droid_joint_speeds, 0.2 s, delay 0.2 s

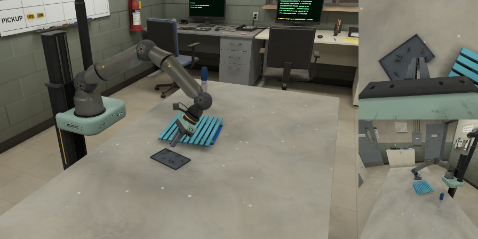R joints -13 58 -28 71 -5 80 -48, 587 -111 53, -44 -40 -80, -68 74 0, 6. Torso joints 432. Base. Camera 1154 -1168 725, -41 81 -42, 90 44 -2

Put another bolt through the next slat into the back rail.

[-0.05, -0.34, 0.25, 0.34, 0.11, -0.52, -0.25, 1.00, 0.000, 0.000, 0.000, 0.00]
